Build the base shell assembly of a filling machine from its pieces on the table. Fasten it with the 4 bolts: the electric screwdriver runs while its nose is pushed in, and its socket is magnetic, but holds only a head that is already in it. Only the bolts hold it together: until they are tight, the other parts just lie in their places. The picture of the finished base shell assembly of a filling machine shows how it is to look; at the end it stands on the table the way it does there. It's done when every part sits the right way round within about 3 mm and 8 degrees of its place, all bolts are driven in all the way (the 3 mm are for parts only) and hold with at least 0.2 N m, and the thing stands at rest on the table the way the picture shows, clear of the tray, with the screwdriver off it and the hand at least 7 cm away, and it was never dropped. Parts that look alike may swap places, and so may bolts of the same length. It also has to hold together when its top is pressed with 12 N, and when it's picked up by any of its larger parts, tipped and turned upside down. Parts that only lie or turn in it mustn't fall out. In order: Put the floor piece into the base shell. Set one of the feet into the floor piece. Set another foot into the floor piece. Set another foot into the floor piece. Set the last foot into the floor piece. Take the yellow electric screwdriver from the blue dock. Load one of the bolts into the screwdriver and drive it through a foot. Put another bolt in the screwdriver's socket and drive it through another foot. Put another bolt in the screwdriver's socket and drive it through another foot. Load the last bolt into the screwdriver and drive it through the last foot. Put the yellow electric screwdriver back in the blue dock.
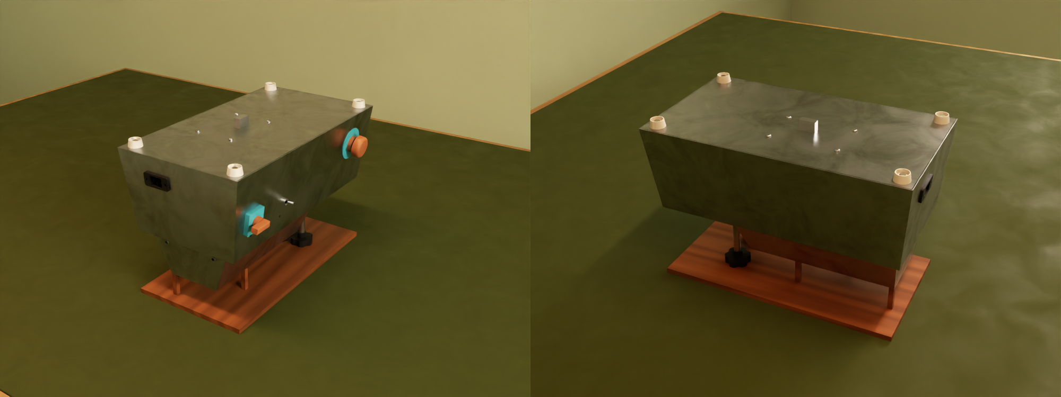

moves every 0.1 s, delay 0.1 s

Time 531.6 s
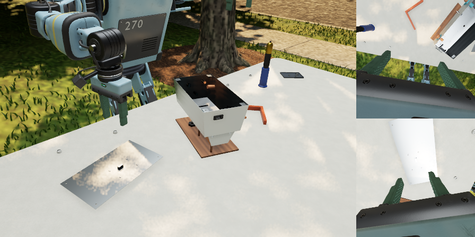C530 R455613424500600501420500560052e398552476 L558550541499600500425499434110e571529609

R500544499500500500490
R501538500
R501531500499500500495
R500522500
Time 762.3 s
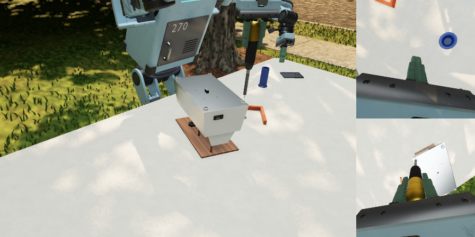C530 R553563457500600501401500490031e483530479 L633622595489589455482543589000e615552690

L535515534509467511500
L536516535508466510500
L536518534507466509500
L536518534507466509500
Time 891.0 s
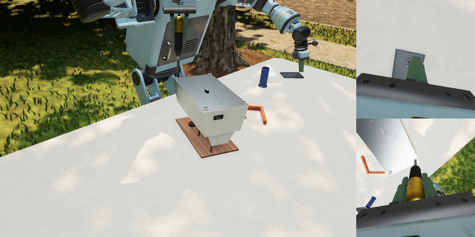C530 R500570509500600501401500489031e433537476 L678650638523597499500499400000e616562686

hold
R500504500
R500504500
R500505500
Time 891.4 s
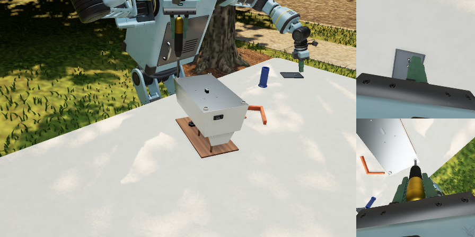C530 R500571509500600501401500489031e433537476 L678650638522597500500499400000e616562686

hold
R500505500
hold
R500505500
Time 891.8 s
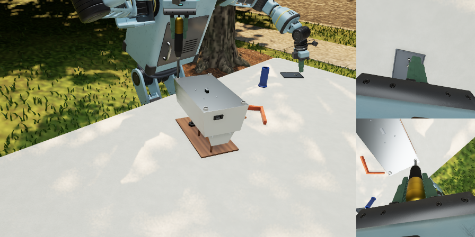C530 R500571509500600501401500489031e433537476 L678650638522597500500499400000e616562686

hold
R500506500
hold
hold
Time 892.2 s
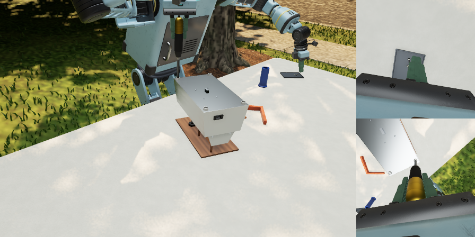C530 R500571509500600501401500489031e433537476 L678650638522597499500499400000e616562686

R500505500500500500500
hold
hold
R500505500
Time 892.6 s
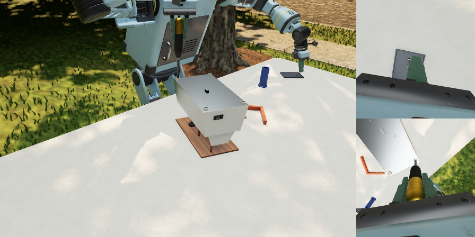C530 R500571509500600501401500489031e433537476 L678650638522597500500499400000e616562686

R500506500
hold
hold
hold
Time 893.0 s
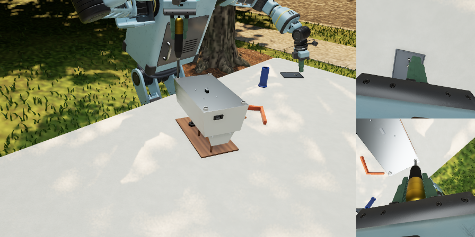C530 R500571509500600501401500489031e433537476 L678650638523597499500499400000e616562686

hold
hold
hold
hold
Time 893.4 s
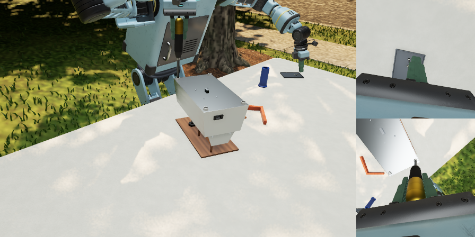C530 R500571509500600501401500489031e433537476 L678650638522597500500499400000e616562686

R500506499
hold
hold
hold
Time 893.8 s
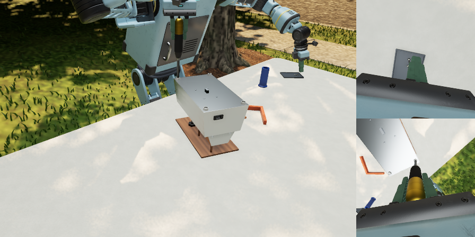C530 R500572509500600501401500489031e433537476 L678650638523597499500499400000e616562686

hold
hold
R500506500
hold
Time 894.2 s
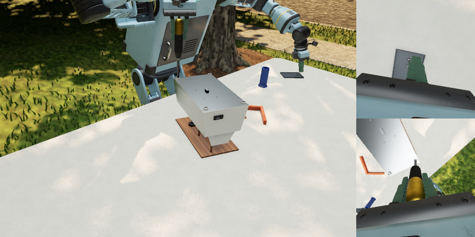C530 R500572509500600501401500489031e433538476 L678650638523597499500499400000e616562686

hold
hold
hold
hold
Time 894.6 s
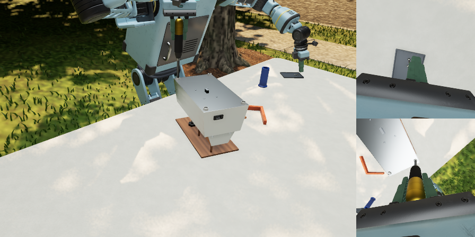C530 R500572509500600501401500488031e433538476 L678650638523597499500499400000e616562686

hold
R500506500
hold
hold
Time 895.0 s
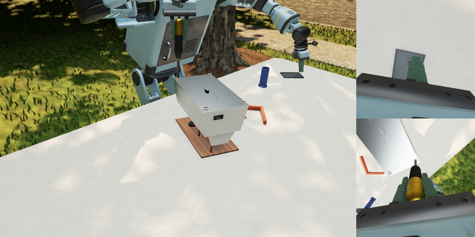C530 R500572509500600501401500489031e433538476 L678650638523597499500499400000e616562686

hold
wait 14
Re525554491
hold
hold
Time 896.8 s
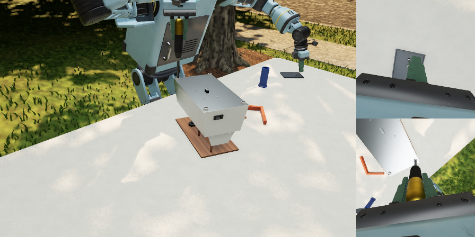C530 R500572510499600500401499488031e439548473 L678650638523597500500499400000e616562686

hold
hold
hold
R500505499
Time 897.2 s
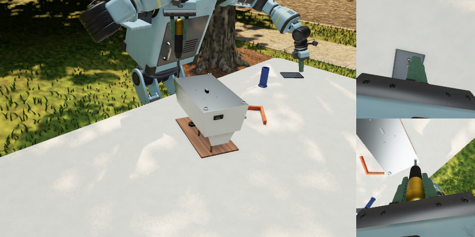C530 R500572509500600501401500489031e440550473 L678650638523597499500499400000e616562686

hold
hold
hold
hold
hold
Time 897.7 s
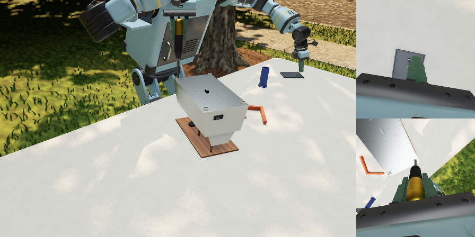C530 R500572509500600501401500489031e440550473 L678650638523597499500499400000e616562686

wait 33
R500502500 L499503499
R500498500e498495500 L497507498
R500495500 L496509498
R500492500e498489501 L496508498
R500485500e499483501 L497506499
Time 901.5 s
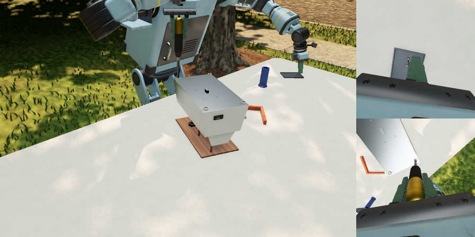C530 R500571509500600501401500489031e440548473 L677653637522597500500500400000e616563686

R501478501e500478501
R511481501503502500500e507478500
R525484501506505499500e513478500 L500499500
R538491502509508499500e520480501
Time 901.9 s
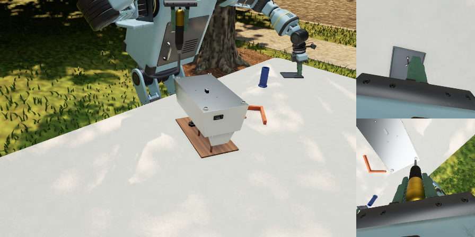C530 R503563509499600504400500492031e443539473 L676654638522597500500500400000e616564686

R547495503510509498500e525480501 L502497499500500500500
R551502502512510499500
R551502502513510499500
R552496502511510497500 L503495500
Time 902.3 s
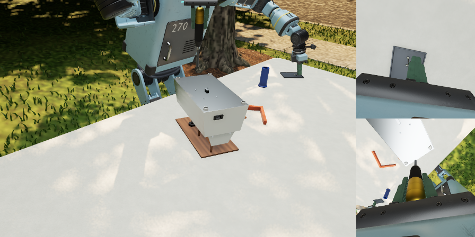C530 R524561510502598521400501506031e456534473 L676654637522598500500500400000e616563686

R552501502512510498500
R552502501512510499500e535505504
R552501500512510499500 L500501500
R547500500511509498500
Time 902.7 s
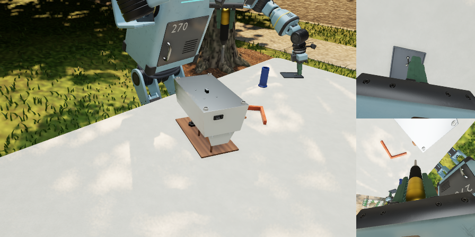C530 R546561511509593537402501521031e472536475 L676653637522597500500500400000e616563685

R540501500509508498500
R531499501507506498500
R522499501505504499500
R511500501
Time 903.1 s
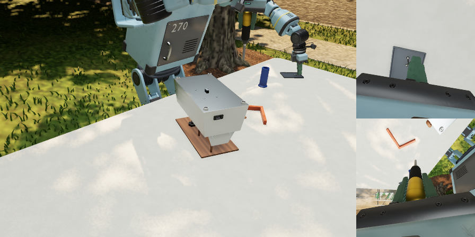C530 R563561511515587547405500531031e482538478 L676654637522598500500500400000e616563685

R503500500501501500500
R500499500
hold
hold
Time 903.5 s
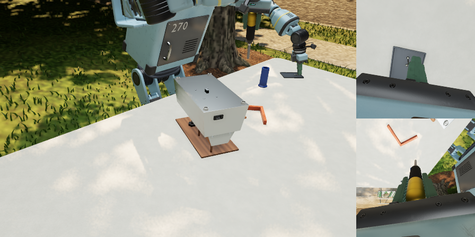C530 R564561511516587547406499533031e483538478 L676654637522598500500500400000e616563685

hold
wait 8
L500501500
L501502500
L502503501
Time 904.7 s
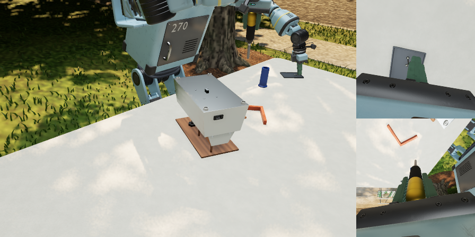C530 R564561511516587547405499533031e483538478 L676654637522598500500500400000e616564685

L502503501
L501503501
L501502500
L501502500
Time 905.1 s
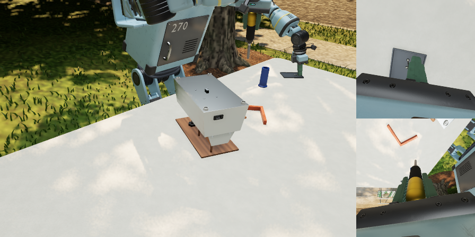C530 R564561511516587547405499533031e483538478 L677656638522598500500500400000e617565685

L502502501
hold
L500502501
L500502501
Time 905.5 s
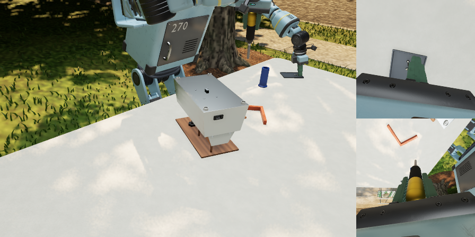C530 R564561511516587547406499533031e483538478 L678656638522598500500500400000e617565684

L501502501
L502502501
L500500500
hold
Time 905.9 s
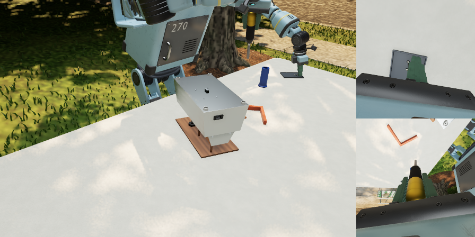C530 R564561511516587547406499533031e483538478 L678656638522598500500500400000e617565684

hold
hold
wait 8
L498500500
L494500500
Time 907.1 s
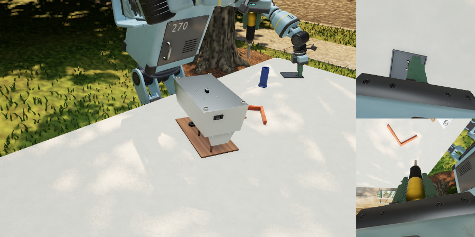C530 R564561511516587547406499533031e483538478 L677656638522598500500500400000e617565684

L492499501
L491499501
L491500499
L492501499
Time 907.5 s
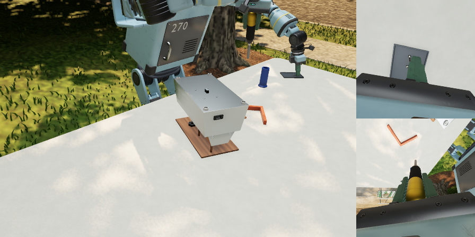C530 R564561511516587547405499533031e483538478 L674656638522598500500500400000e616563686

L495497500
L501492501
L505487501500500500514
L506483501500500500509
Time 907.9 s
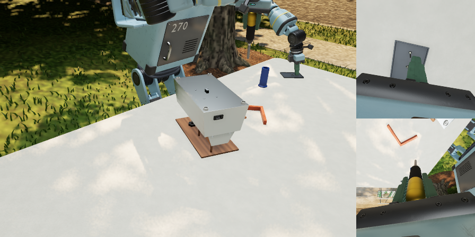C530 R564561511516587547405499533031e483538478 L673653638522597500500500400005e616561687

L506483500500500500505
L505487500
L503493500
L501497500
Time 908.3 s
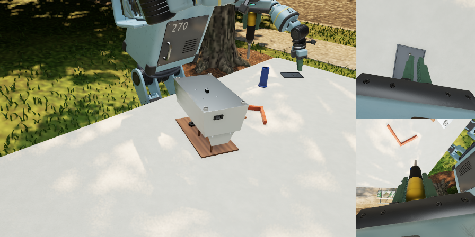C530 R564561511516587547405499533031e483538478 L675647638522597500500500400009e616559688

hold
hold
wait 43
L500500500501505500500
L500499501502512501500
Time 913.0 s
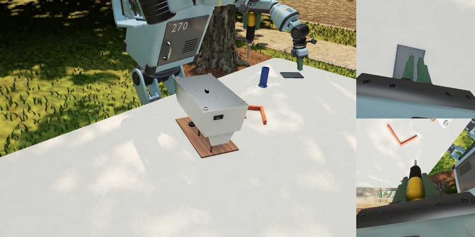C530 R564561511516587547406499533031e483538478 L675647638522597500499500400009e616559688

L499498501503522502500
L499497502505531503500
L499496502506539503500
L498495502507545503500
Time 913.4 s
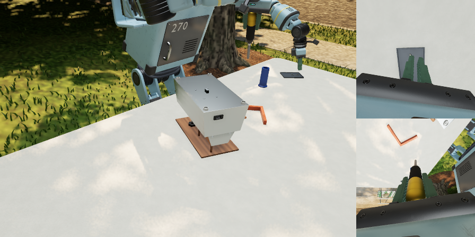C530 R564561511516587547406499533031e483538478 L675646639518598498462505408009e615558688

L498495503508549504500
L498495503508551504500
L498495503507551504500
L498494503507552504500
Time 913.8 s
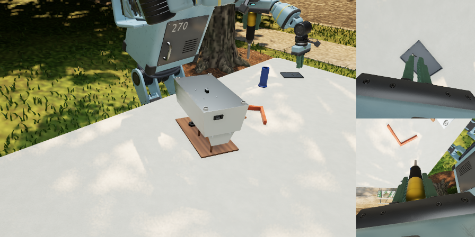C530 R564561511516587547406499533031e483538478 L674644640511599497409509459009e616558688

L498495502505552504500
L498497502504552504500
L498500502502552504500
L499503501501552504500
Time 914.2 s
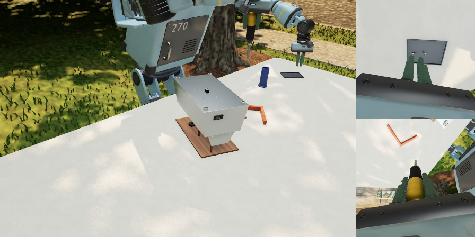C530 R564561511516587547406499533031e483538478 L673642641503600498407504537009e616559687

L499504500500549504500
L499504500500545503500
L499507501499538502500
L499510501499530502500e503504494
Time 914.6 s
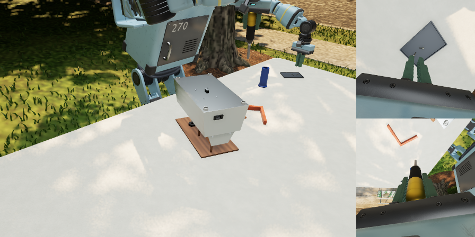C530 R564561511516587547406499533031e483538478 L673644641497600498454500589009e617563685

L499513501500520502500
L500514500500509501500
L499513500
hold
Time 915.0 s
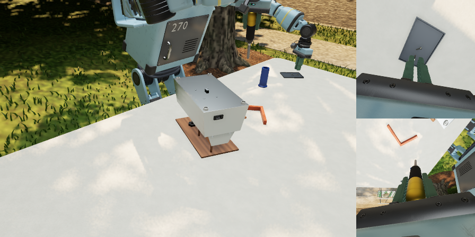C530 R564561511515587547406499533031e483538478 L673650641494600498477500597009e618565682

L500500500500500499500
hold
hold
hold
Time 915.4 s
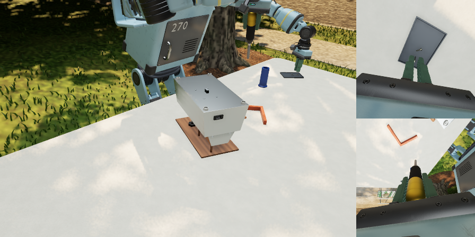C530 R564561511516587547406499533031e483538478 L673650641495600498477500597009e618565682

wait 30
L501502501
L501504501
L501505500
L501505501
L501505501
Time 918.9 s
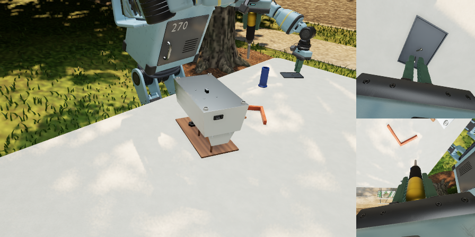C530 R564561511516587547406499533031e483538478 L673652641495600498477501597009e618566682

L501505501
L501505501
L501505501
L500504500
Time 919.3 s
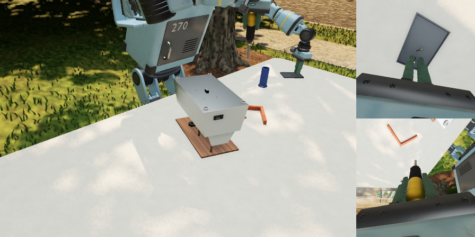C530 R564561511516587547406499533031e483538478 L674654642495600498477501597009e618568681

L499503499
L498503499
L498503499
L499502499
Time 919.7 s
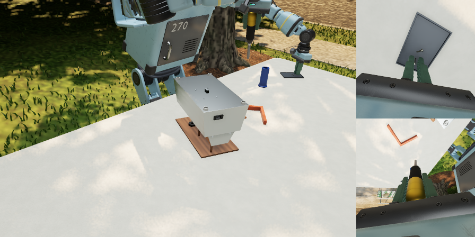C530 R564561511516587547406499533031e483538478 L673656641495600498477500597009e618568681

L499502500
L499502500
L499502500
L499502500
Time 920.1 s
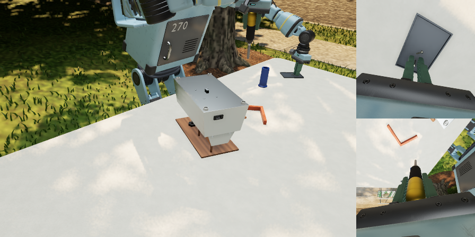C530 R564561511516587547406499533031e483538478 L673657641495600498477501597009e618569681

hold
L500500500
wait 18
L500500500500500500491
hold
hold
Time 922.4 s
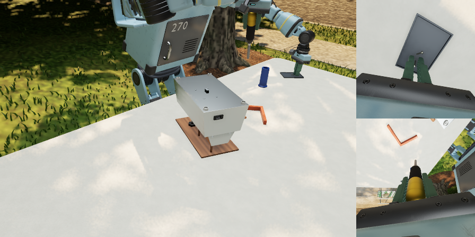C530 R564561511516587547406499533031e483538478 L673657641495600498477500597002e618569681

hold
L500498500500501500500
L499490500500502500500
L497480497499504500500
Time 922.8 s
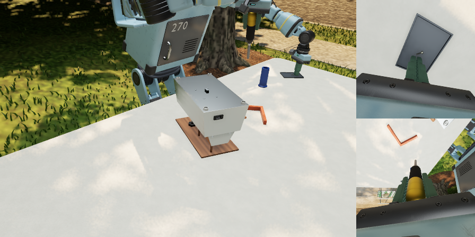C530 R564561511515587547406499533031e483538478 L673656641495600498478500598002e618568681

L490471489496509500500
L481467481494514500500
L473470473492518500500
L467476466491520500500
